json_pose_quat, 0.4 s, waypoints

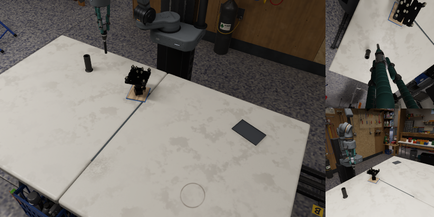R 459 -199 329, 0 0 -100, 22 97 0, 32. Base. Camera 1547 648 1098, -65 -29 -71, -44 90 4
{"arm": {"position": [0.459, -0.199, 0.329], "rotation": [0.000, 0.113, 0.994, -0.002], "gripper": 0.032}, "base": [0.000, 0.000, 0.000]}

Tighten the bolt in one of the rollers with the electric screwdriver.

{"arm": {"position": [0.461, -0.066, 0.339], "rotation": [-0.002, -0.030, 1.000, 0.001], "gripper": 0.001}}
